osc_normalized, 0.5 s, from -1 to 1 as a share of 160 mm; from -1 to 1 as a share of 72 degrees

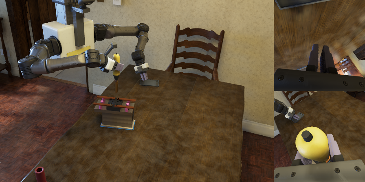R 601 -157 406, 15 87 -47, 98 -17 0, 35. L 439 305 92, 53 -11 -84, 80 39 45, 9. Base. Camera 1515 -1132 1046, -54 67 -51, 77 64 4

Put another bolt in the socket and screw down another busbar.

[0.000, 0.000, 0.000, 0.000, 0.000, 0.000, 0.57, -0.388, 0.361, -0.155, -0.053, 0.461, 0.143, 0.80, 0.000, 0.000, 0.000]
